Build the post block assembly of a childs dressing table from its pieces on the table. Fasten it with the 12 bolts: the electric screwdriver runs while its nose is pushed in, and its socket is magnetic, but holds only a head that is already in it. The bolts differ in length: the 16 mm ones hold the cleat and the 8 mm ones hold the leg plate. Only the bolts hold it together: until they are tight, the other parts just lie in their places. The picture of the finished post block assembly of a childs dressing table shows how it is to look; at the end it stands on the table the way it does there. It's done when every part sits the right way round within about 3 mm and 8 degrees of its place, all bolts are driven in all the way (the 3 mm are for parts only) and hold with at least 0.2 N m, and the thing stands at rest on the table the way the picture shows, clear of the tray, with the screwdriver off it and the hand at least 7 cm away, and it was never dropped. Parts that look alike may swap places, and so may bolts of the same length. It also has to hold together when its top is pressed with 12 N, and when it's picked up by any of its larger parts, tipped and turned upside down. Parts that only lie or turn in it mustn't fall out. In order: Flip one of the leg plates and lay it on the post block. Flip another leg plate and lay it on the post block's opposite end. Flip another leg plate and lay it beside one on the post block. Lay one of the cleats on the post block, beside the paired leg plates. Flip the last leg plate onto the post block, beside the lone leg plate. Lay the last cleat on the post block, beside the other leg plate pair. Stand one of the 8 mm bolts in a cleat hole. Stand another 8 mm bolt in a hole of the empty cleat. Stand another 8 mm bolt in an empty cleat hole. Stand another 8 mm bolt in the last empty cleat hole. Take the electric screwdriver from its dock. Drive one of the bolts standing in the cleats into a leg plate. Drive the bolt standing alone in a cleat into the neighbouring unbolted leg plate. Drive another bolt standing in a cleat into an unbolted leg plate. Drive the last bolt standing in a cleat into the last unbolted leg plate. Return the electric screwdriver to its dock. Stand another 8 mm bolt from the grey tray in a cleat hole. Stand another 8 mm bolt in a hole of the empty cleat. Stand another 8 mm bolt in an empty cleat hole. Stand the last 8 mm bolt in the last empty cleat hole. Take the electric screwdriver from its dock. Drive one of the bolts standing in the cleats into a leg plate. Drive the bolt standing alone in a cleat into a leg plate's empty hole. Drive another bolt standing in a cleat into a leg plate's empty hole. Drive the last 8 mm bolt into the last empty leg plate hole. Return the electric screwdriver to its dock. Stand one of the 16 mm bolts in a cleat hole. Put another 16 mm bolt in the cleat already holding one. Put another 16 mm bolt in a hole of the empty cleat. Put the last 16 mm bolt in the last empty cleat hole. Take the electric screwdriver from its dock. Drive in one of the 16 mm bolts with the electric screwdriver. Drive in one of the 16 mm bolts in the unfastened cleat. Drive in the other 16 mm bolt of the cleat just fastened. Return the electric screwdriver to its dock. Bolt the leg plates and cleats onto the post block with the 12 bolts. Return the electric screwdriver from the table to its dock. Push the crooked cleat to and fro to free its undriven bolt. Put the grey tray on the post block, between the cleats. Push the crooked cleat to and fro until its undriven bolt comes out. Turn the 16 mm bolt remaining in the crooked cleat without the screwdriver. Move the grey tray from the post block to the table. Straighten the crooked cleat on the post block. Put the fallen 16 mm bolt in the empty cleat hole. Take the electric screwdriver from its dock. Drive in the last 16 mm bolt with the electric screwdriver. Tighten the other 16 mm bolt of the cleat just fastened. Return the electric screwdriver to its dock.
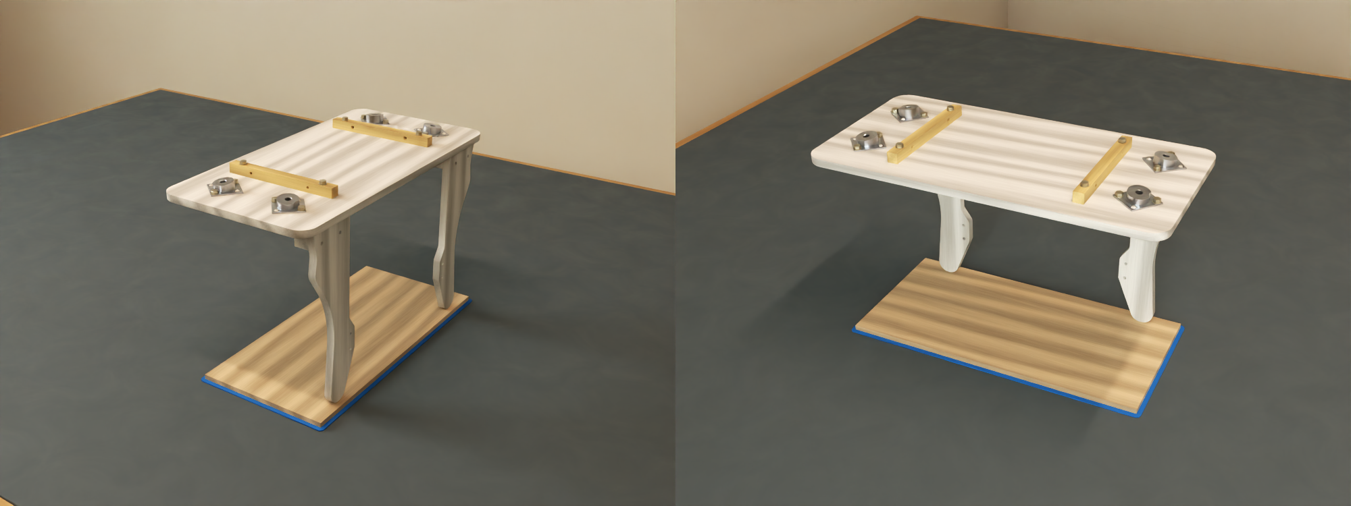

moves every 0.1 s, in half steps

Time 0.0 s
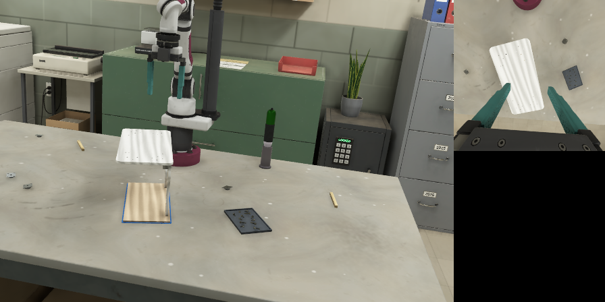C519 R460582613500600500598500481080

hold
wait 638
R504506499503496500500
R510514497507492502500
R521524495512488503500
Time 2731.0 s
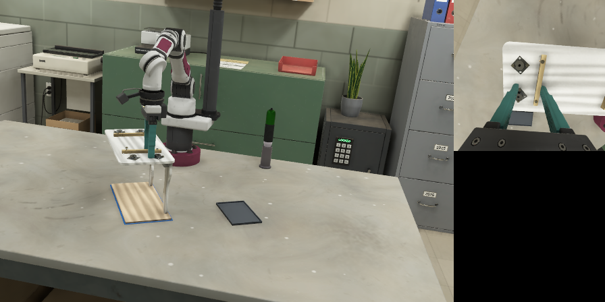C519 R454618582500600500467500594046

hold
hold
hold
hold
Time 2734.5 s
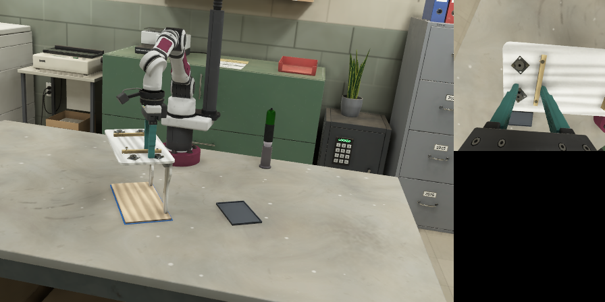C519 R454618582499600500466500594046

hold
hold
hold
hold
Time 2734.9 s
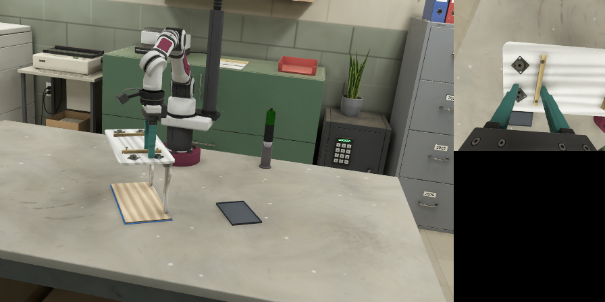C519 R454618582499600500466500594046

hold
hold
hold
hold
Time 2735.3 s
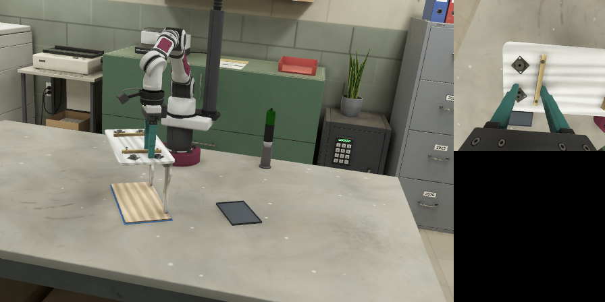C519 R454618582499600500466500594046

hold
hold
hold
hold
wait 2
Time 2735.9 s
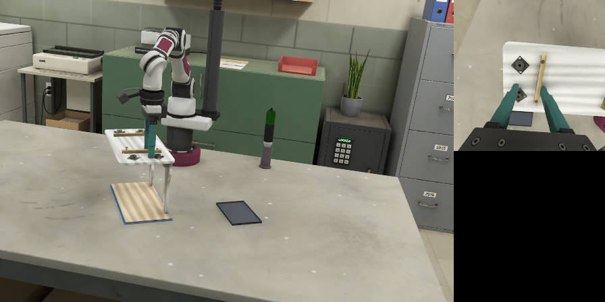C519 R454618582499600500466500594046

hold
hold
hold
hold
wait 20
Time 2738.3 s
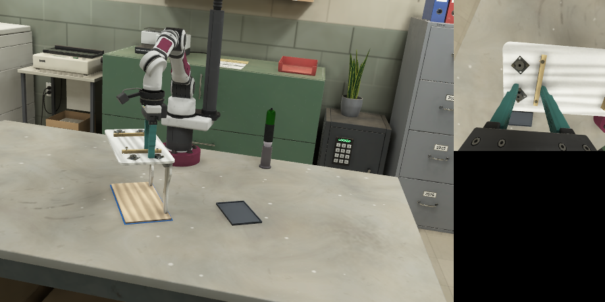C519 R454618582499600500466500594046

hold
hold
hold
hold
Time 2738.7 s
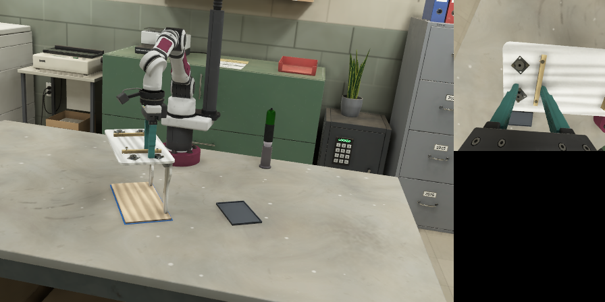C519 R454618582499600500466500594046

hold
hold
hold
hold
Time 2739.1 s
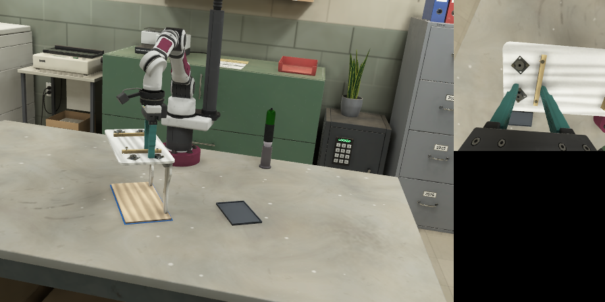C519 R454618582499600500466500594046

hold
hold
hold
hold
